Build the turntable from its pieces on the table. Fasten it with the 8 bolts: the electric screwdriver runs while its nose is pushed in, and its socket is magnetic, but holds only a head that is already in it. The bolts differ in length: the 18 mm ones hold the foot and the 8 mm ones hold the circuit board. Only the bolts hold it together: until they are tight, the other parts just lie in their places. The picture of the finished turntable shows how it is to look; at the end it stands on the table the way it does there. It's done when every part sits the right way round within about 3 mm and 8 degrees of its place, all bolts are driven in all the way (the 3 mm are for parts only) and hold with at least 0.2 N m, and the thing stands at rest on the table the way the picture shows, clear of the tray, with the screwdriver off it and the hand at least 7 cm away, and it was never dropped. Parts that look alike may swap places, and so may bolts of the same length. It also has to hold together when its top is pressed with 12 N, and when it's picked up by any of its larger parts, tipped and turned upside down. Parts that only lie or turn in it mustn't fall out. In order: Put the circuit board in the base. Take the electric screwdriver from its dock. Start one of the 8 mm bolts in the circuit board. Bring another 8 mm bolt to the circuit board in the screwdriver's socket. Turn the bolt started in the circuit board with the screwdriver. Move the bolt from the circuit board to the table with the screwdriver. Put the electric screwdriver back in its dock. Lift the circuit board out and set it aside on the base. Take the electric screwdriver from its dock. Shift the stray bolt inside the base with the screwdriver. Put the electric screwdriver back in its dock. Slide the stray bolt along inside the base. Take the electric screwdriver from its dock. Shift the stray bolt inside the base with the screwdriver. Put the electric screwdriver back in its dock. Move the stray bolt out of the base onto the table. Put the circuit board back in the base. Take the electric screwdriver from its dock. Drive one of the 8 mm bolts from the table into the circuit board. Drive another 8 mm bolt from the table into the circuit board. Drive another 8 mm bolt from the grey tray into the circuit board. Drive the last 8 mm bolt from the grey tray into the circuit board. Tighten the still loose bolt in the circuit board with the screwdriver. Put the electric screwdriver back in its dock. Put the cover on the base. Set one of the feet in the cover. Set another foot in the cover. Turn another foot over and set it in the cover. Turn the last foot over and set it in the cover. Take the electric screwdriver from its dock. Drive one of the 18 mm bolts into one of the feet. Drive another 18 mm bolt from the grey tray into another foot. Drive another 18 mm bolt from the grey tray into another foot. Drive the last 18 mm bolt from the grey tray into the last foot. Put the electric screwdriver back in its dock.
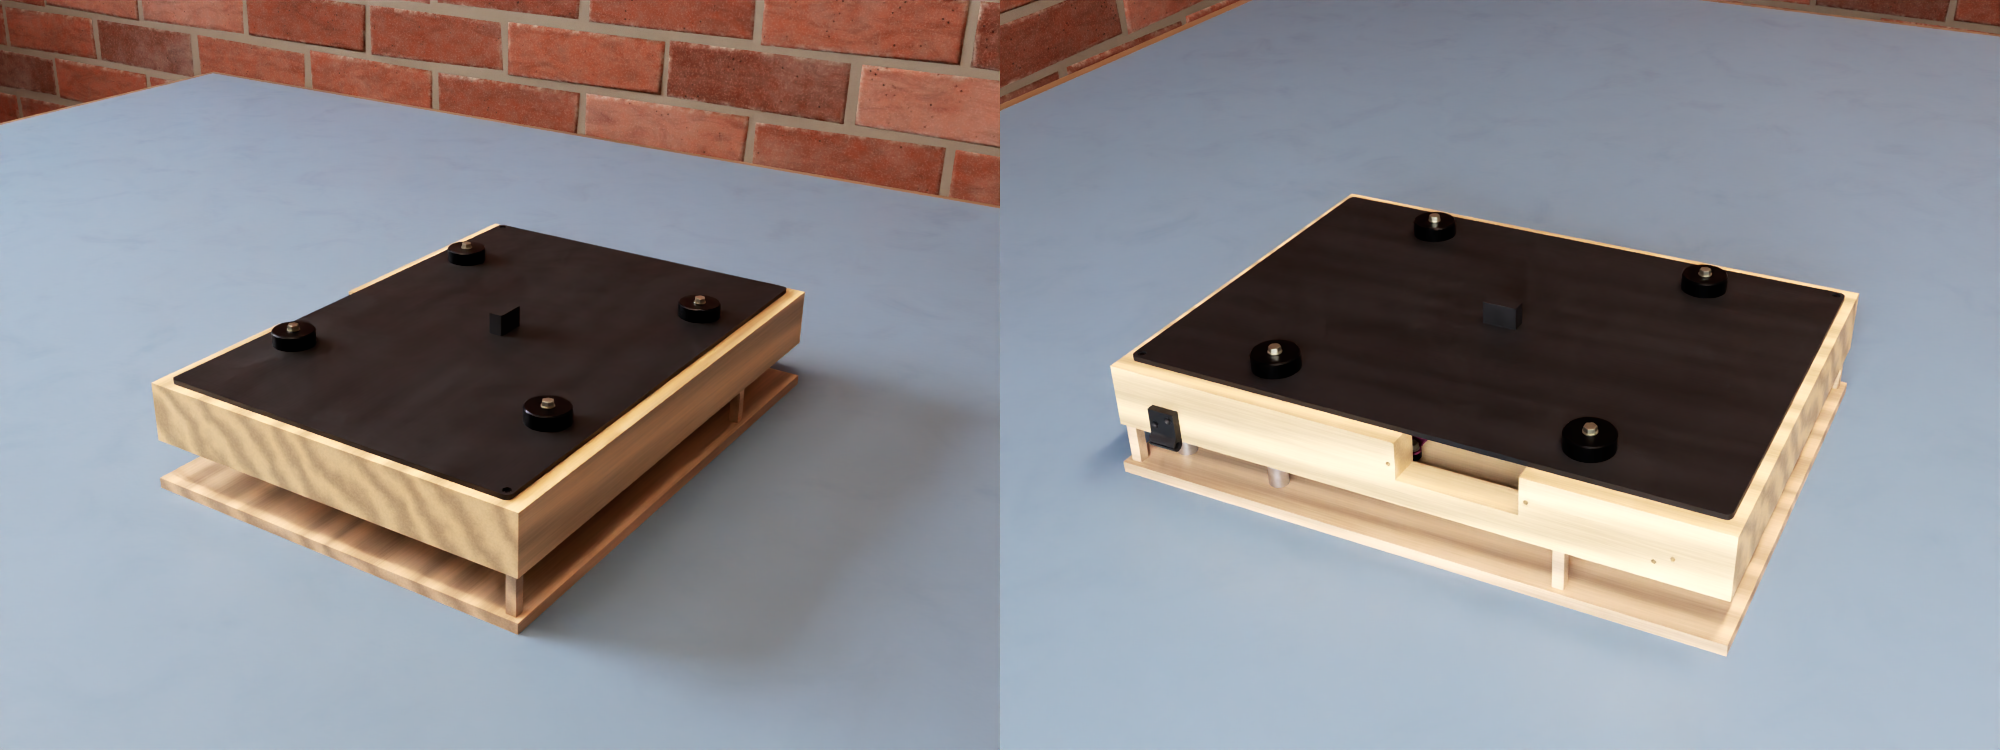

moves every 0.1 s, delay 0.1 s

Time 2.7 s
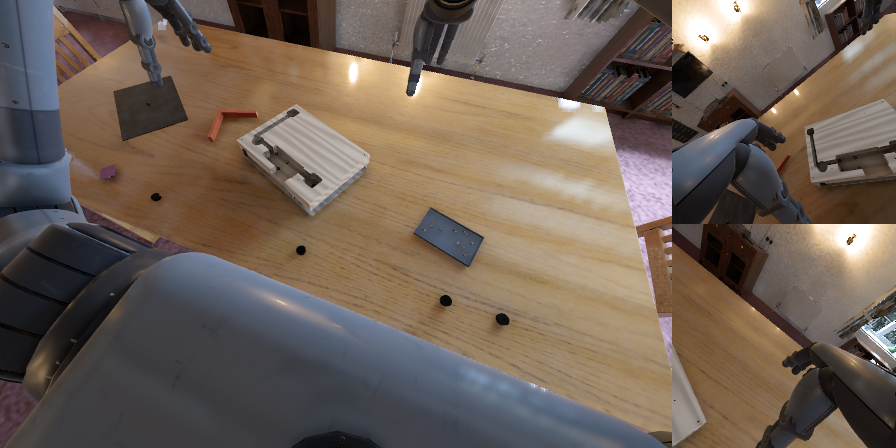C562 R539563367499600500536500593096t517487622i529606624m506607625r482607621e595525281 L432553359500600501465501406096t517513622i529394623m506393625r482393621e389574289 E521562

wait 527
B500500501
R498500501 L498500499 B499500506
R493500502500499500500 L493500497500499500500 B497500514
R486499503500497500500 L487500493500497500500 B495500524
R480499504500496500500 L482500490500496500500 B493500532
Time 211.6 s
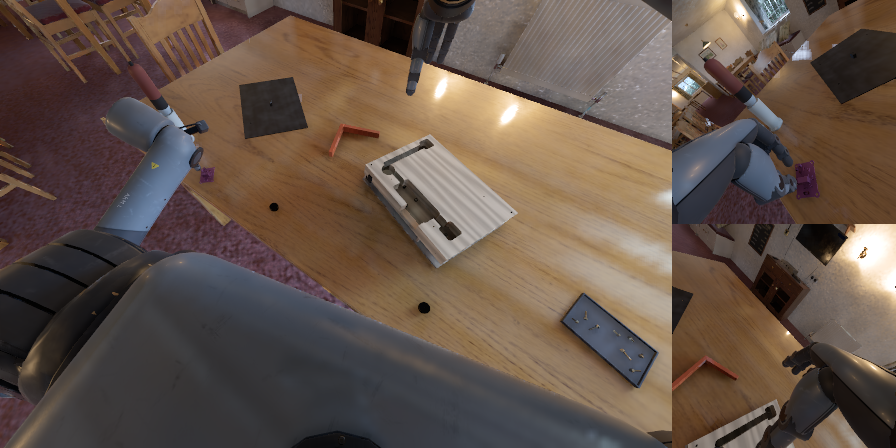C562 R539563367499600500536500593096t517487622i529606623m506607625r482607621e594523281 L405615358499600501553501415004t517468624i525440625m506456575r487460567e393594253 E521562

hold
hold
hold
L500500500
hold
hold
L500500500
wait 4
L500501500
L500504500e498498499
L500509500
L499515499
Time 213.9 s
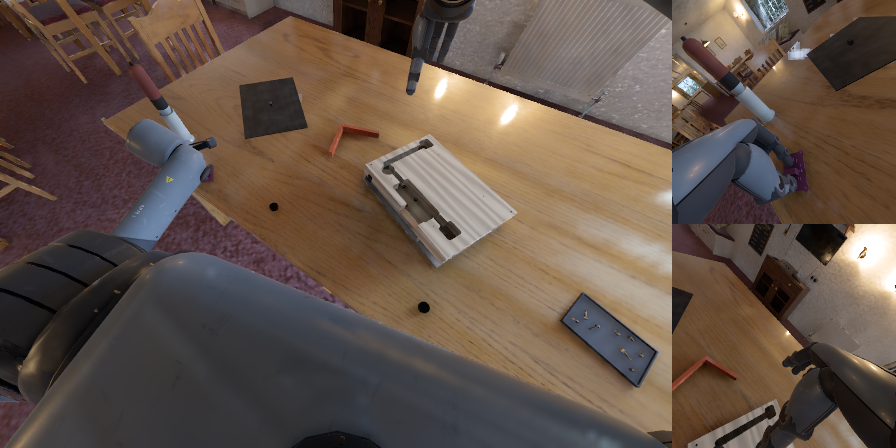C562 R539563367499600500536500593096t517487622i529606623m506607625r482607621e594523281 L404625359499600501553502415004t516468624i525440625m506456575r487460567e395595251 E521562

Lt501499500
Lt501500500i500504500
Li500505500
hold
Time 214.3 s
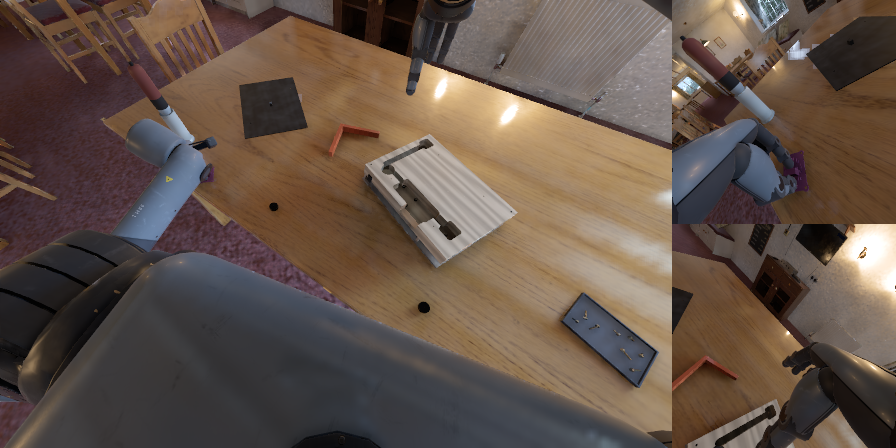C562 R539563367499600500536500593096t517487622i529606623m506607625r482607621e594523281 L404625359499600501553501415002t517468623i524444625m506456575r487460567e395595250 E521562

Lt501498500i500501499
Lt501496499i500502498m500500498r500500498
Lm500500497r500500497
hold
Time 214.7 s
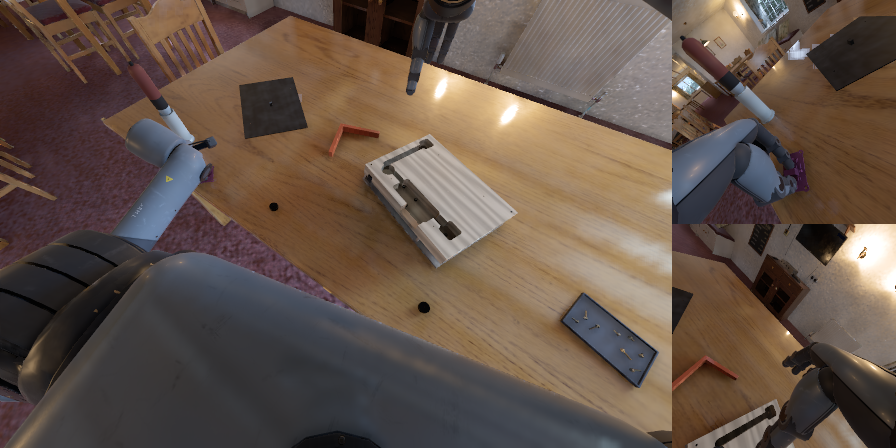C562 R539563367499600500536500593096t517487622i529606623m506607625r482607621e594523281 L404625359499600501553501415002t516469623i524444624m506456574r487460566e395595251 E521562

Lm500500498r500500497
Lm500500498
hold
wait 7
Li500502500
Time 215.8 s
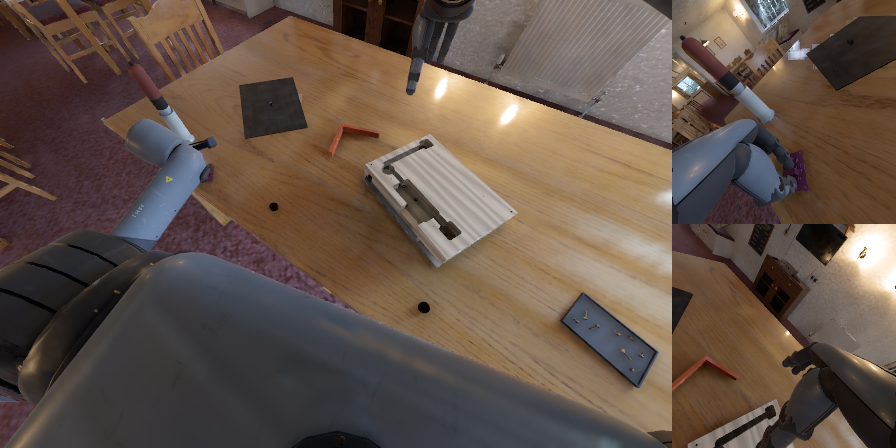C562 R539563367499600500536500593096t517487622i529606623m506607625r482607621e594523281 L404625359499600501553501415002t517468623i524444624m506456570r487460562e395595250 E521562

hold
hold
hold
hold
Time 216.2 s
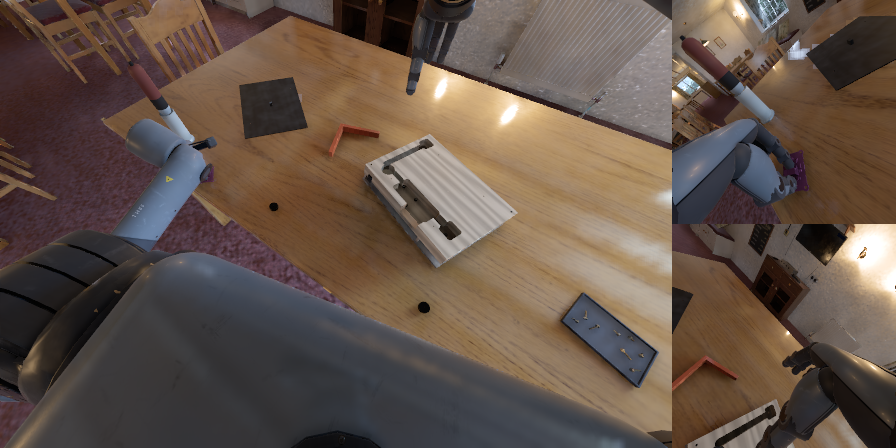C562 R539563367499600500536500593096t517487622i529606623m506607625r482607621e594523281 L404625359499600501553501415002t517468623i524444625m506456570r487460562e395595250 E521562

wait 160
Li500501499
L499502500t500498500i500499500m500500502r500500502
L500500501t500499500i500496500m500500504r500500504
L500498501m500500505r500500504
L500496500i500497500m500500503
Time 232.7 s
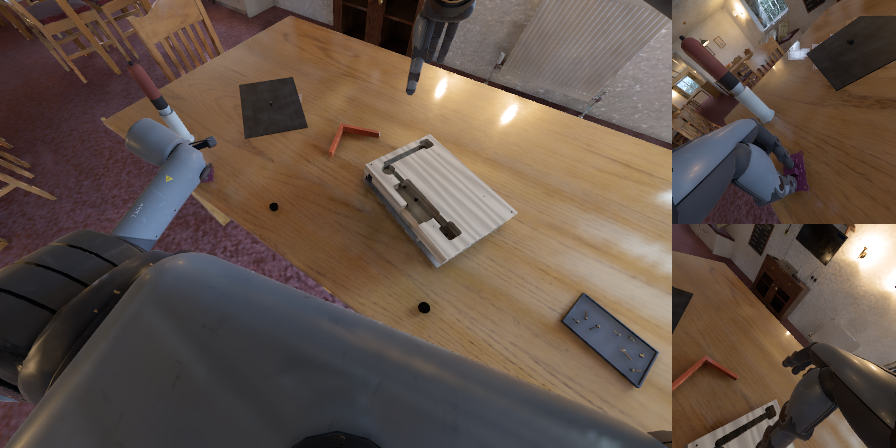C562 R539563367499600500536500593096t517487622i529606623m506607625r482607621e594523281 L404625359499600501553501415003t516468623i524442625m506456573r487460565e395595250 E521562

L500493499
L500490499
L500488500
L500488501
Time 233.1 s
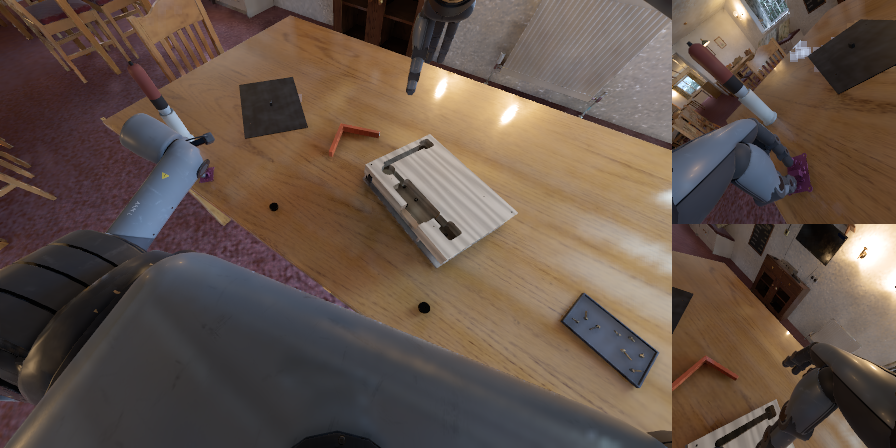C562 R539563367499600500536500593096t517487622i529606623m506607625r482607621e594523281 L404621359499600501553501415003t516468623i525440625m506456575r487460567e394595251 E521562

L500491500
L500495500
hold
L500499500
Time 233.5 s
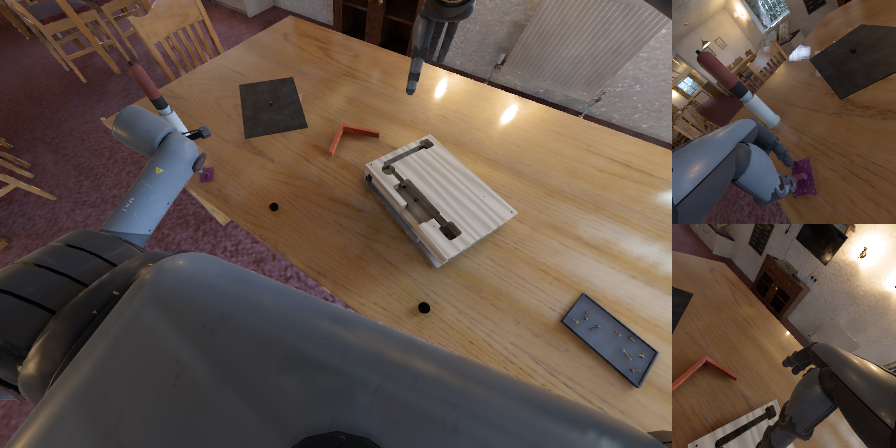C562 R539563367499600500536500593096t517487622i529606623m506607625r482607621e594523281 L404618359499600501553501415003t516468623i525440625m506456575r487460567e394594252 E521562

hold
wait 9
R502499501501502503500
R505498503504504507500
R508496504506506511500e513502491
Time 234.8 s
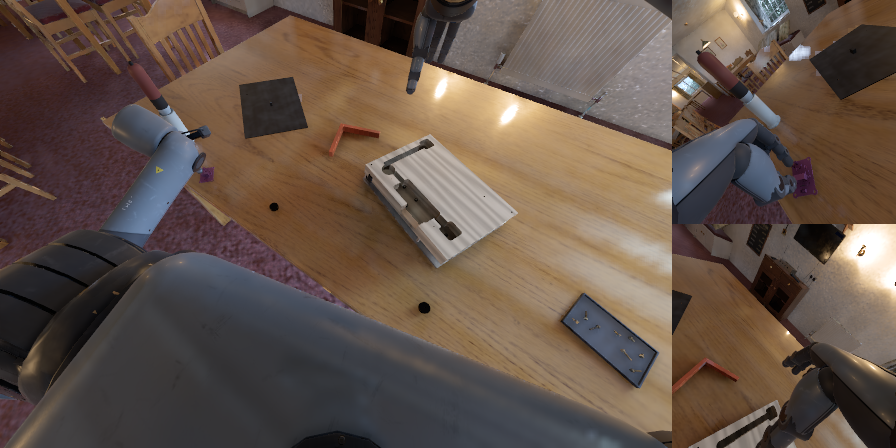C562 R540562368494600503539500592096t517487622i529606623m506607625r482607621e596524280 L404618359499600501553501415003t516468623i525440625m506456575r487460567e394594252 E521562

R510494504507508515500
R513492505509511520500e520504484
R517489506510513524500
R521484504511515527500e526505475
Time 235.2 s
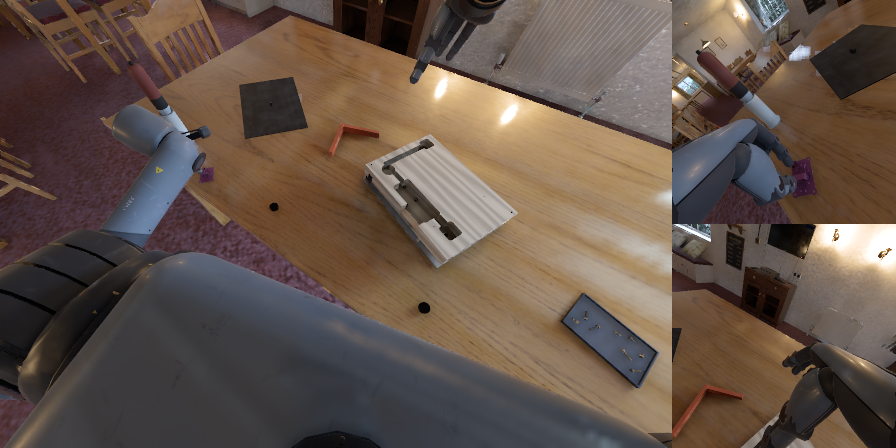C562 R544558371468593518553502585096t517487622i529606623m506607625r482607621e605526273 L404618359499600501553501415003t516468623i525440625m506456575r487460567e394594252 E521562

R525480502513517531500e527504469
R528477499513518535500e528505464 Le498498501
R532473495513518537500e527506460
R536468491514518540500e525504455
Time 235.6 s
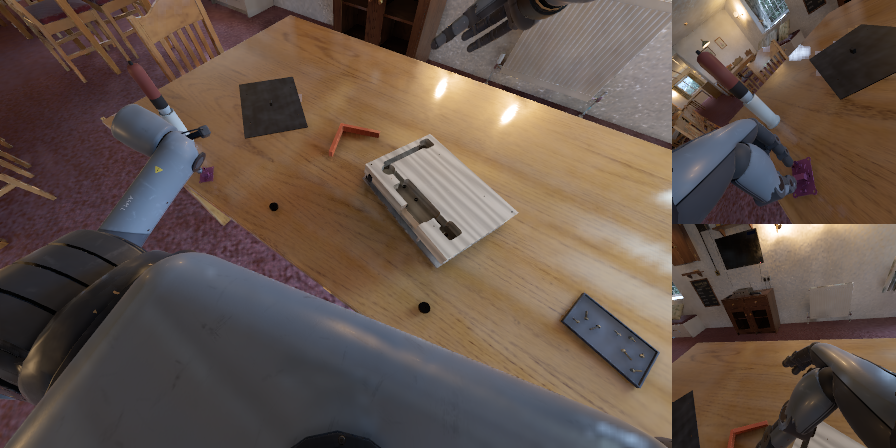C562 R555547372436560548569519569096t517487622i529606623m506607625r482607621e617528258 L404618359499600501553501415003t516468623i525440625m506456575r487460567e393594252 E521562

R539466485514518542500
R541463479513517544500e517501448
R541463474513515545500
R539463468513513544500e507495445
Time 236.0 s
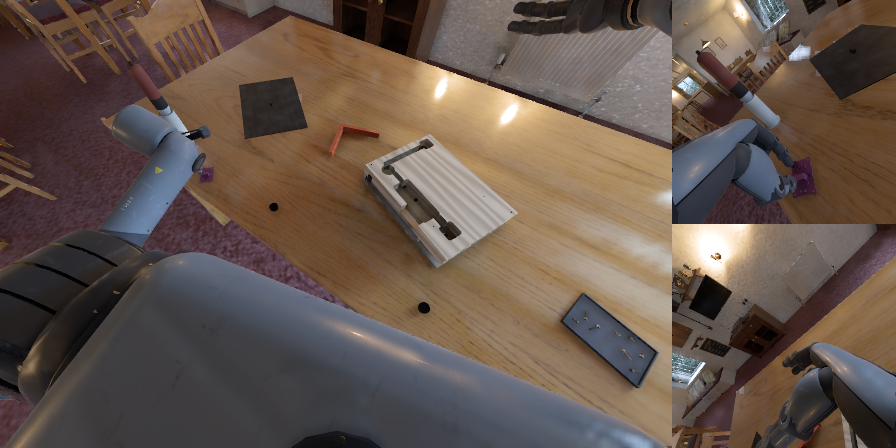C562 R573528364431501573562552558096t517487622i529606623m506607625r482607621e625529235 L404618359499600501553501415003t516468623i525440625m506456575r487460567e393594252 E521562

R536465463513510544500
R533466460513507544500
R528469458512504542500
R523472458512502540500
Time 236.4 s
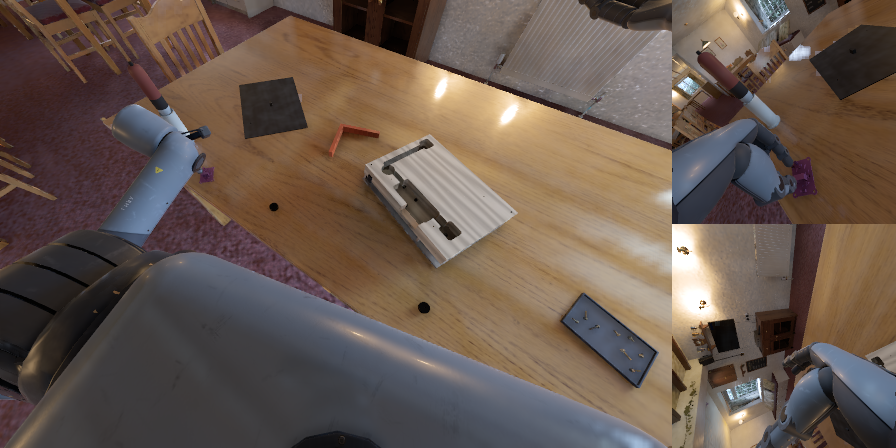C562 R590511346458448575527571564096t517487622i529606623m506607625r482607621e623524210 L404618359499600501553501415003t516468623i525440625m506456575r487460567e393594252 E521562

R517476459512500537500
R510480461511497534500
R505484463510494532500e476479466
R502487467509493529500e474479471
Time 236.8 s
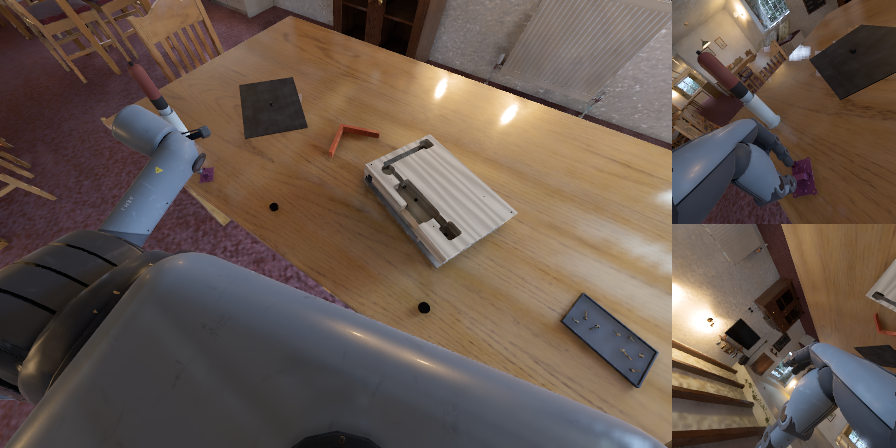C562 R597501328492423564487564576096t517487622i529606623m506607625r482607621e613515192 L404618359499600501553501415003t516468623i525440625m506456575r487460567e393594252 E521562

R499490471507493526500e474480477
R497492476506492523500e475482482
R495494479506492520500e477483486
R494497483505493516500e479485490
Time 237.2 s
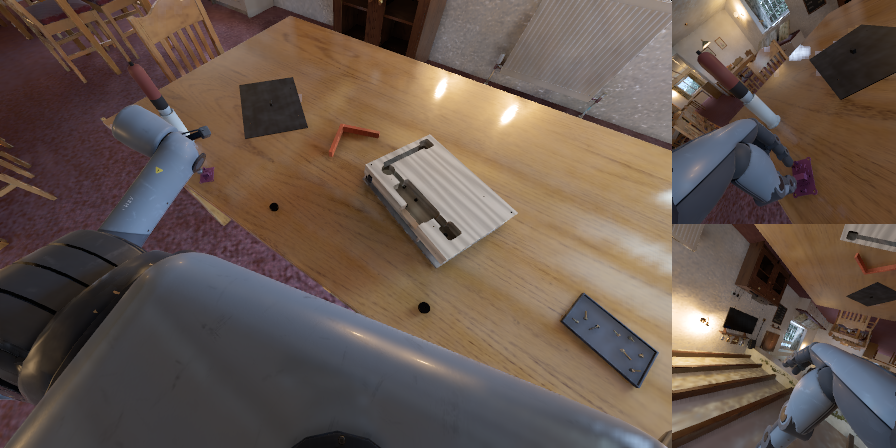C562 R596497316514419556458547578096t517487622i529606623m506607625r482607621e602506183 L404618359499600501553501415003t516468623i525440625m506456575r487460567e393594252 E521562

R495497487503494513500e482487493
R495498490502495510500e486490495
R496499493502497507500
R498500496502498504500e494496499
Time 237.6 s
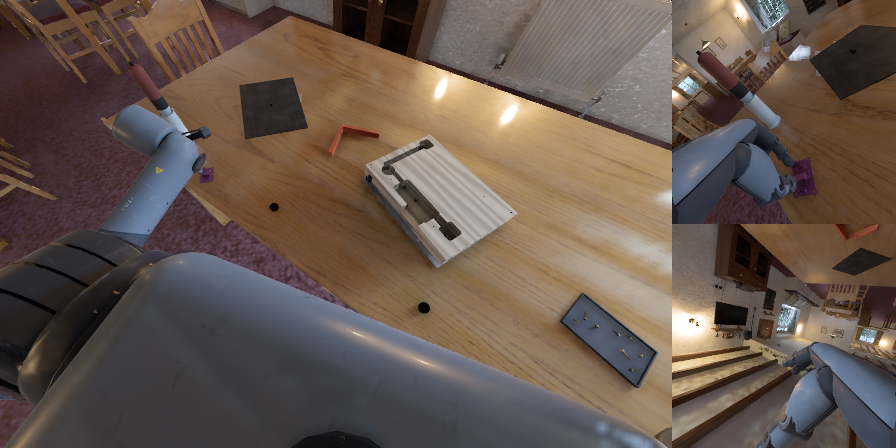C562 R595496312523420555445536576096t517487622i529606623m506607625r482607621e596502181 L404619359499600501553501415003t516468623i525440625m506456575r487460567e393594252 E521562

R500500498
hold
R500500500500500500500
R500500500
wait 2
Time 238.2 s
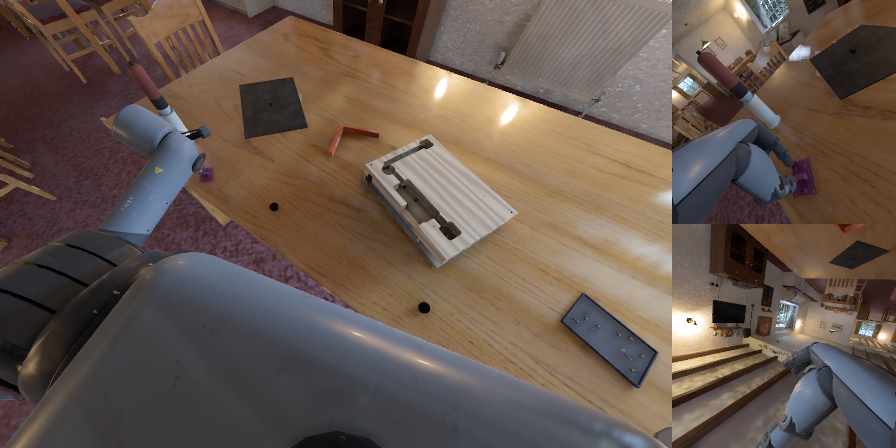C562 R594496311524420554444534576096t517487622i529606623m506607625r482607621e595501181 L404618359499600501553501415003t516468623i525440625m506456575r487460567e393594252 E521562

R500502502499500502500
R499506506498499506500
R499510510497498511500e511502509
R500514514496497515500
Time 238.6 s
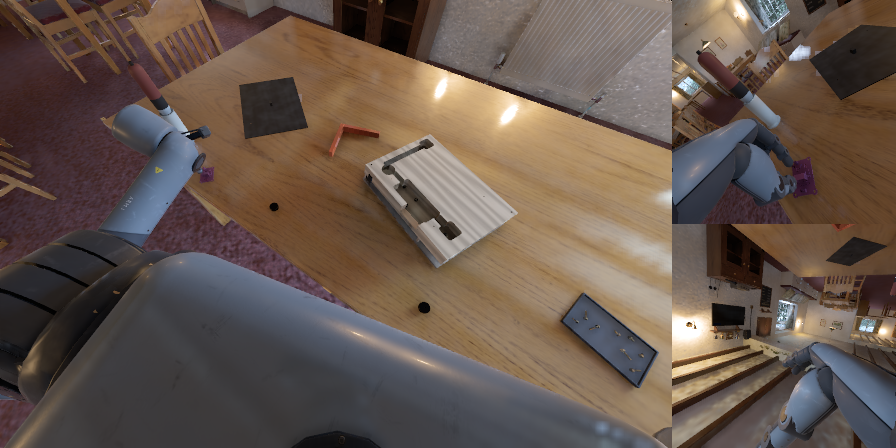C562 R594499314531424557440531574096t517487622i529606623m506607625r482607621e597502183 L404618359499600501553501415003t516468623i525440625m506456575r487460567e393594252 E521562

R500518516495497518500e518505516
R500521517494497522500
R500523518494496527500e522512519
R501524518494497530500
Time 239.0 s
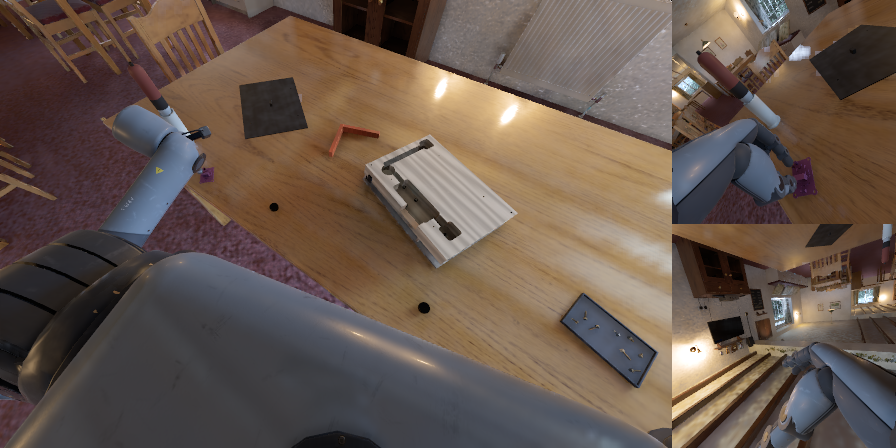C562 R595507321548439564430517569096t517487622i529606623m506607625r482607621e604505188 L404619359499600501553501415003t516468623i525440625m506456575r487460567e393594252 E521562

R503528518494498533500e524520520
R505533517493499536500
R507538515491500539500
R507543513490500542500
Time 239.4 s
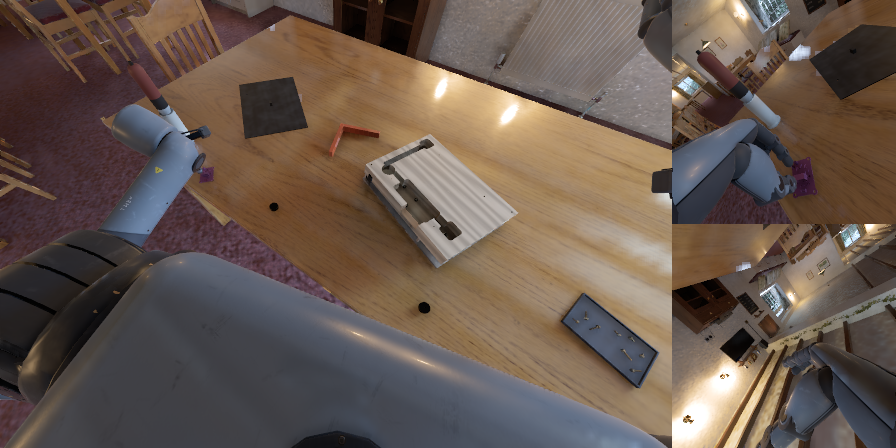C562 R598525329570485569429481568096t517487622i529606623m506607625r482607621e618518199 L404618359499600501553501415003t516468623i525440625m506456575r487460567e393594252 E521562

R507549509488502543500e517538512
R506555505487503545500e515544508
R505558501486503546500e511548503
R501558496486504546500e506551499
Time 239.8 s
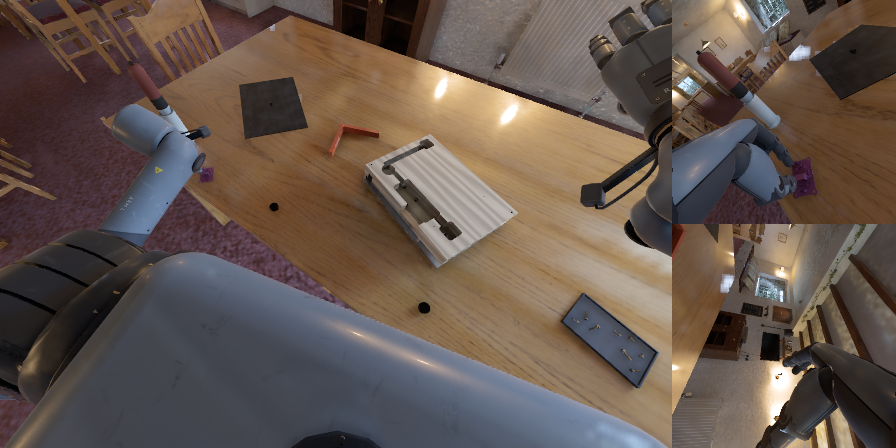C562 R601552332561547564455454577096t517487622i529606623m506607625r482607621e624538203 L404619359499600501553501415003t516468623i525440625m506456575r487460567e393594252 E521562

R503551491487507542500e501548496
R511536488487511533500e498539495
R520524484486513524500e497529495
R521521480485512519500e496524495
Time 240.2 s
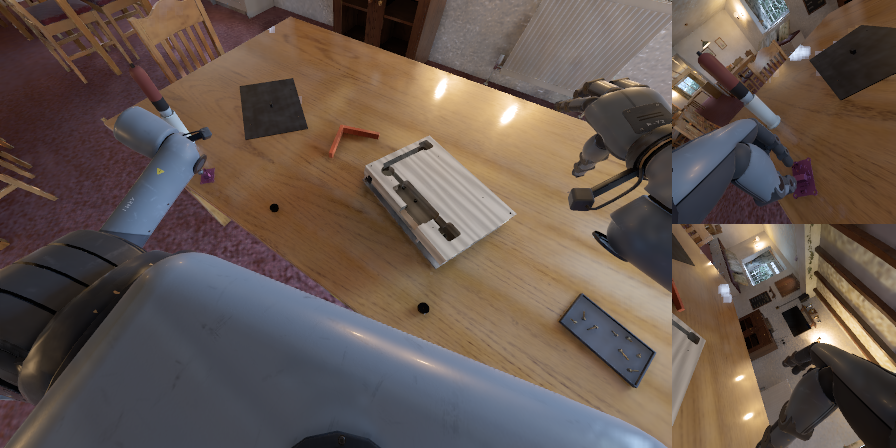C562 R604570326534584543493457590096t517487622i529606623m506607625r482607621e624556201 L404619359499600501553501415003t516468623i525440625m506456575r487460567e393594252 E521562

R516519477484510517500e495521495
R509518475484507516500e495518496
R504518473484505515500e495517495
R500516474485502513500e495515496
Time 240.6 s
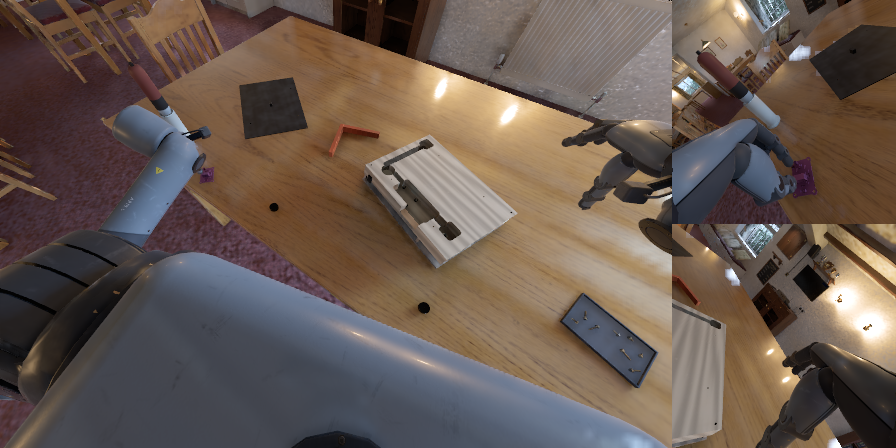C562 R608580314514597518512480597096t517487622i529606623m506607625r482607621e621565198 L404618359499600501553501415003t516468623i525440625m506456575r487460567e393594252 E521562

R497512476487499512500e495513496
R496509478489497510500
R497505481491495507500e496508496
R498501486494493503500
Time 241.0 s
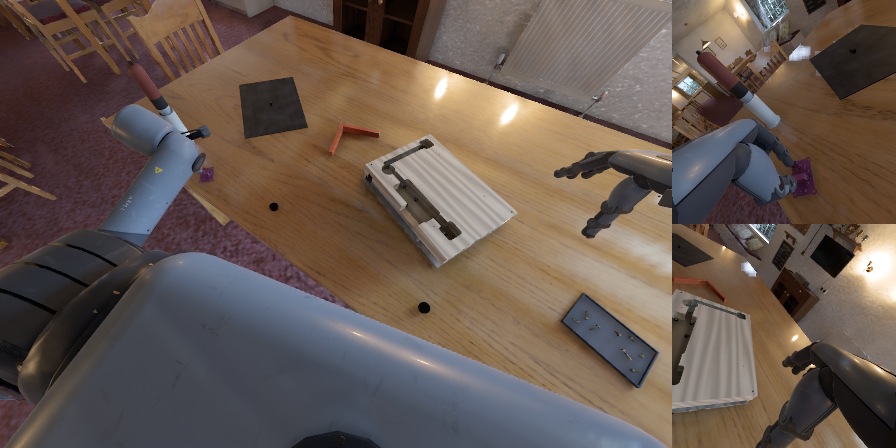C562 R606584304499600503510497599096t517487622i529606623m506607625r482607621e619569196 L404618359499600501553501415003t516468623i525440625m506456575r487460567e393594252 E521562

R500499492498493500500
R501499496499495499500
R500499498
hold
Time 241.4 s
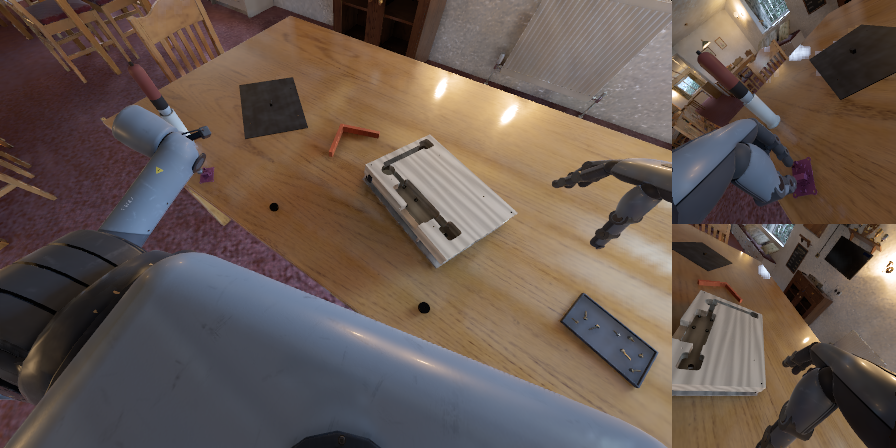C562 R606584301498600500502501600096t517487622i529606623m506607625r482607621e618571195 L404619359499600501553501415003t516468623i525440625m506456575r487460567e393594252 E521562

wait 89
Lt500498500i500501500
L500502500500499500500t501496499i500504499m500500499
L499505501t501490498i499510497m500500497r500500497
L499508502500498500500t502485495i499515494
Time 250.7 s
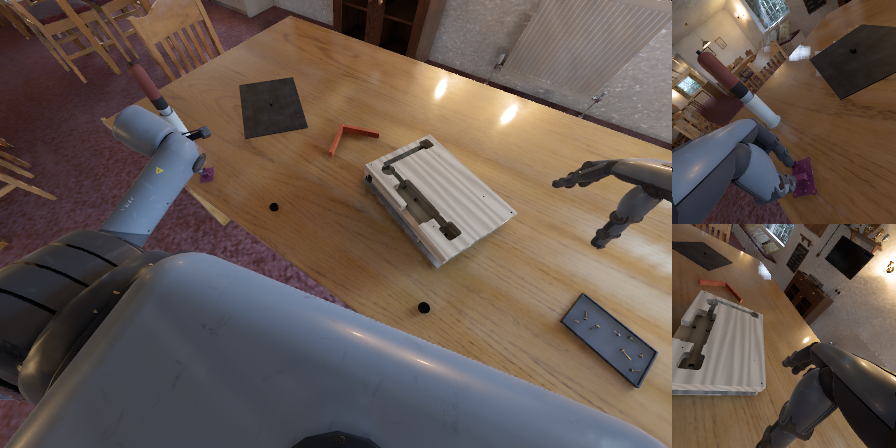C562 R606584301498600499502501600096t517487622i529606623m506607625r482607621e618571195 L404619359499600501553501415000t517465623i524442624m506456574r487460566e394594252 E521562

L499509501500498500500t501488496i499511495m500500497r500500497
L499509501500498500500t500506502i501493503m500500502r500500502
L499509501m500500503r500500503
L500508500t500507502
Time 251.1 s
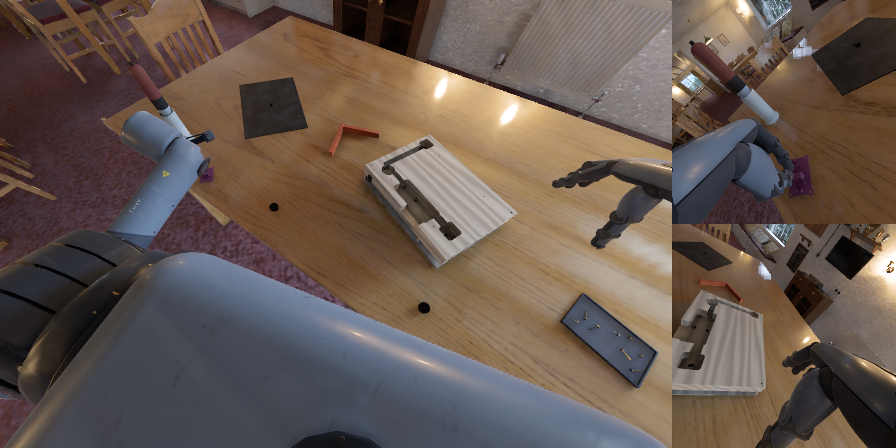C562 R606584301498600499502501600096t517487622i529606623m506607625r482607621e618571195 L404623359499600501556501417000t517461622i524446623m506456573r487460565e395595252 E521562

L500507499
L500504499
L500503500
hold
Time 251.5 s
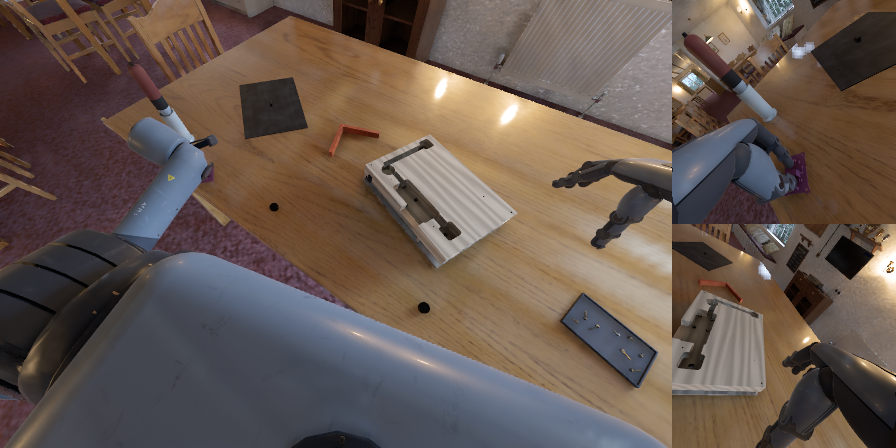C562 R606584301498600499502501600096t517487622i529606623m506607625r482607621e618571195 L404625359499600501556501417001t517466623i525441625m506456575r487460567e395596251 E521562

L500502500
R500500500
hold
hold
hold
hold
Lt500500501
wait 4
Lt501501500
hold
hold
Lt500499500i499504500
Li499506500
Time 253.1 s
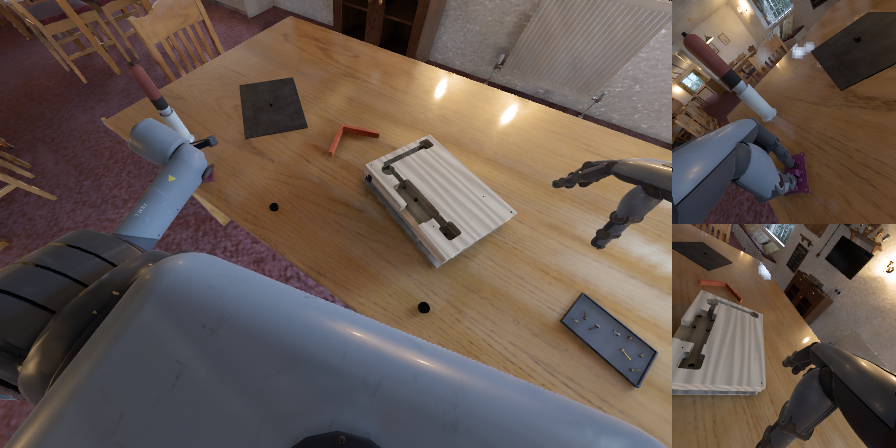C562 R606584301498600499502501600096t517487622i529606623m506607625r482607621e618571195 L404626359499600501556501417000t517466624i525441625m506456575r487460567e395596251 E521562

Li499506500
Lt500498499i500503499
Lt501496499i500503498m500500498r500500498
Lm500500497r500500497
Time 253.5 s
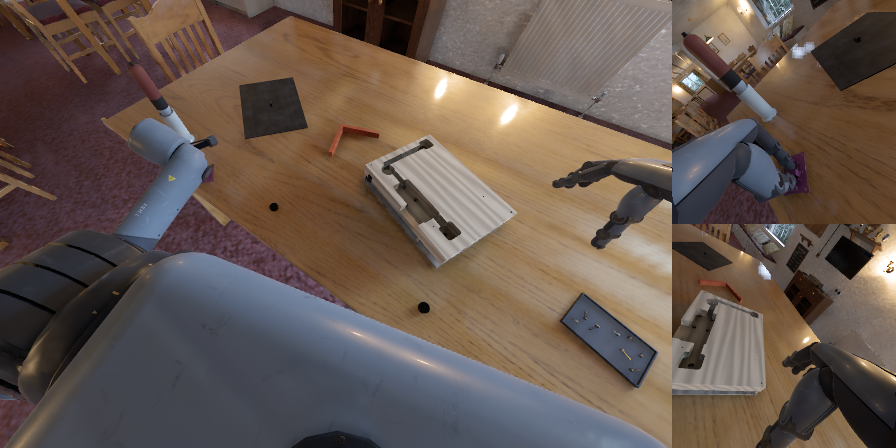C562 R606584301498600499502501600096t517487622i529606623m506607625r482607621e618571195 L404626359499600501556501417000t516465624i524446625m506456575r487460567e395596251 E521562

hold
Lm500500497r500500498
hold
Lr500500499
hold
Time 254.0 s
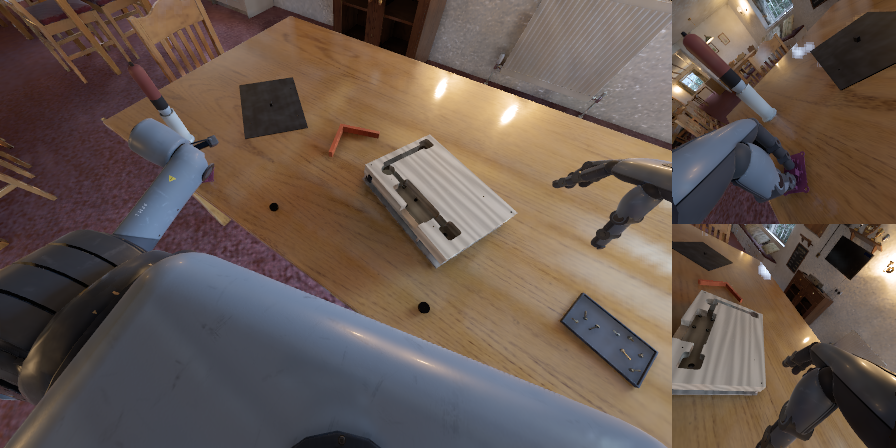C562 R606584301498600499502501600096t517487622i529606623m506607625r482607621e618571195 L404626359499600501556501417000t517465623i524445625m506456570r487460563e395596251 E521562

hold
hold
hold
hold
hold
hold
hold
hold
hold
hold
hold
hold
hold
hold
hold
hold
hold
hold
hold
hold
hold
hold
hold
hold
Lt501496499
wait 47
L499500500
L499497500
L500492500
L500487500
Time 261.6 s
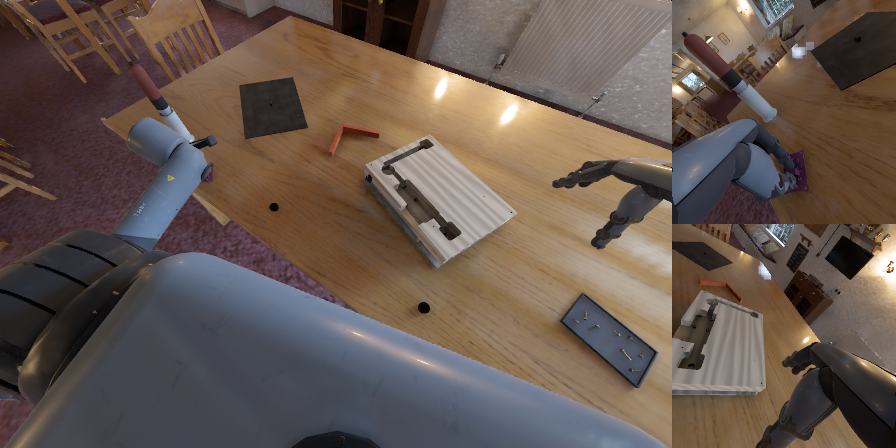C562 R606584301498600499502501600096t517487622i529606623m506607625r482607621e618571195 L404624359499600501556501417000t517464623i524445625m506456570r487460563e395596251 E521562

L500483499
L501482499
L500485500
L499491501
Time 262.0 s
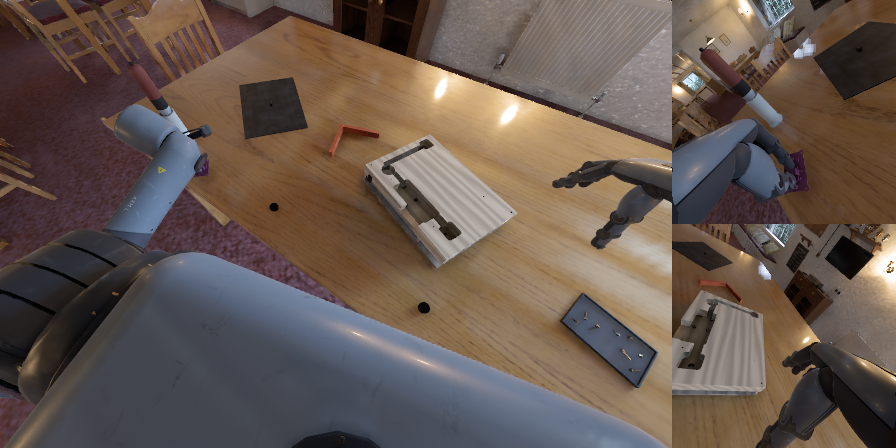C562 R606584301498600499502501600096t517487622i529606623m506607625r482607621e618571195 L404617359499600501556501417000t517464623i524445625m506456570r487460563e394595253 E521562

L500496500
L500498500
hold
hold
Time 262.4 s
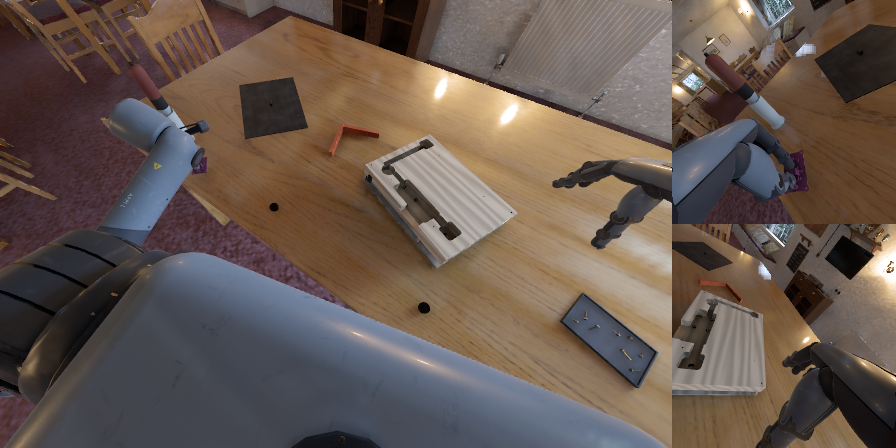C562 R606584301498600499502501600096t517487622i529606623m506607625r482607621e618571195 L404616359499600501556501417000t517464623i524445625m506456570r487460563e394594253 E521562

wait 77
L500499500
L500497499
L500493499
L500488500e496495504
L500483501
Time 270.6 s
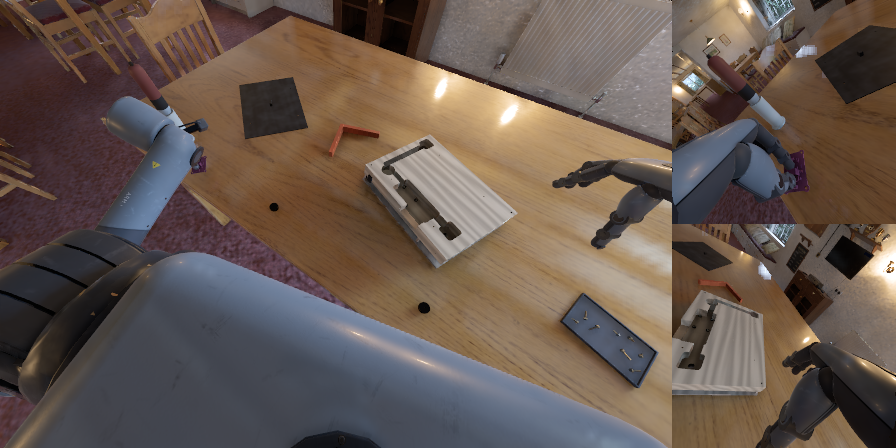C562 R606584301498600499502501600096t517487622i529606623m506607625r482607621e618571195 L404614359499600501556501417000t517464623i524445625m506456570r487460563e393594254 E521562

L501480501499501500500
L505477500499503499500
L510477498499506498500
L516481497499511497500
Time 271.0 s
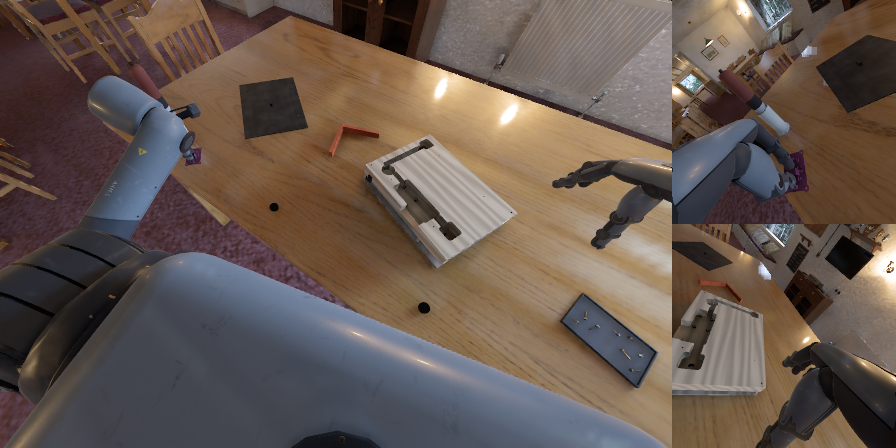C562 R606584301498600499502501600096t517487622i529606623m506607625r482607621e618571195 L405605359500600500553500415000t517464623i524445625m506456570r487460563e392592257 E521562

L524486497498516496500
L531492496496520495500
L536497495496523495500
L540498495496527495500
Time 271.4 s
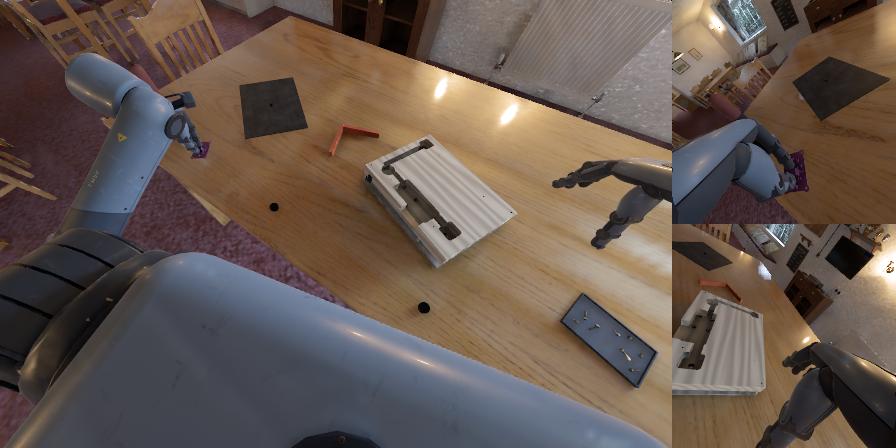C562 R606584301498600499502501600096t517487622i529606623m506607625r482607621e618571195 L417600357505600495529494404000t517464623i524445625m506456570r487460563e392592260 E521562

L542498494496528494500e499498510
L543500492496529494500
L544500492497529495500
L544500493498528496500
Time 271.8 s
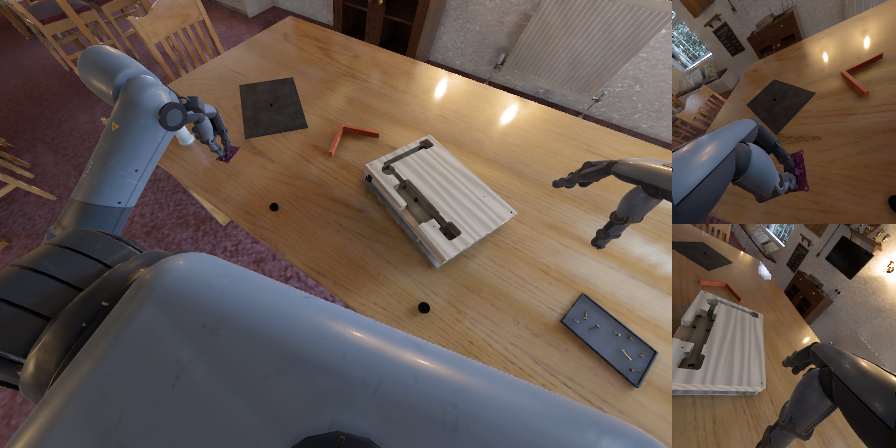C562 R606584301498600499502501600096t517487622i529606623m506607625r482607621e618571195 L436599353509599486485487402000t517464623i524445625m506456570r487460563e392591265 E521562

L543500494499528496500
L543499495500528495500
L544498495501528495500
L545499494501528496500
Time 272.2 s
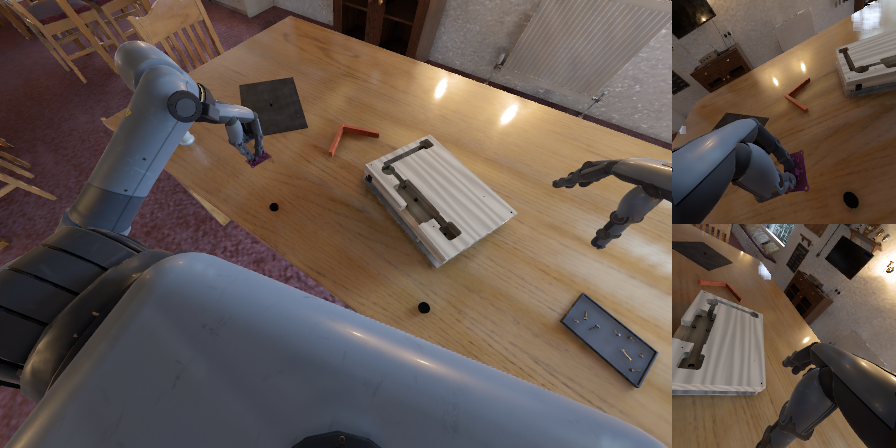C562 R606584301498600499502501600096t517487622i529606623m506607625r482607621e618571195 L456599350507598482445489417000t517464623i524445625m506456570r487460563e393591275 E521562

L545500493501527497500
L544500493502527497500
L542500494502526496500
L542500495503525496500
